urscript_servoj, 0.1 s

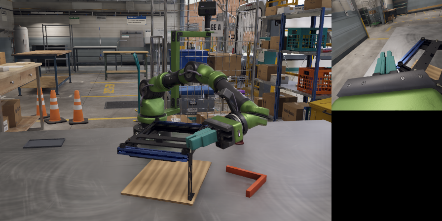R joints 17 67 -11 46 -101 101 -99, 467 -415 179, -38 -90 -19, -92 39 0, 6. Camera 859 -1052 431, -58 78 -22, 80 60 0
servoj([0.3047, 1.1700, -0.1879, 0.7999, -1.7666, 1.7549, -1.7356])
rq_move(239)

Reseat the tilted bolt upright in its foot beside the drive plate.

servoj([0.3030, 1.1638, -0.1873, 0.8160, -1.7671, 1.7522, -1.7248])
rq_move(255)
